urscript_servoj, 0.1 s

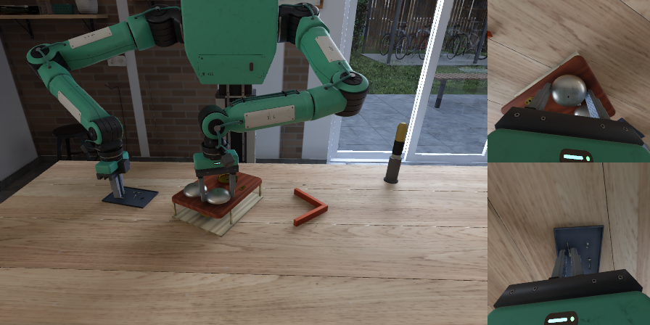R joints 57 64 -92 112 -117 66 -30, 448 -342 28, 0 0 -100, -99 12 0, 10. L joints 66 15 -87 88 67 -85 89, 552 -12 90, -1 1 -100, 27 -96 -1, 69. Torso joints 701. Base. Camera 1284 92 537, -90 -4 -43, -4 100 -1
servoj([0.9871, 1.1185, -1.6068, 1.9505, -2.0479, 1.1603, -0.5182]) # right
rq_move(232) # right
servoj([1.1437, 0.2653, -1.5257, 1.5335, 1.1673, -1.4883, 1.5558]) # left
rq_move(94) # left
set_torso([0.701])
set_base([0.000, 0.000, 0.0000])

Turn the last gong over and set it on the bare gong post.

servoj([0.9868, 1.1191, -1.6069, 1.9515, -2.0495, 1.1595, -0.5174]) # right
servoj([1.1398, 0.2618, -1.5274, 1.5278, 1.1633, -1.4842, 1.5548]) # left
rq_move(117) # left
set_base([0.000, 0.000, -0.0001])
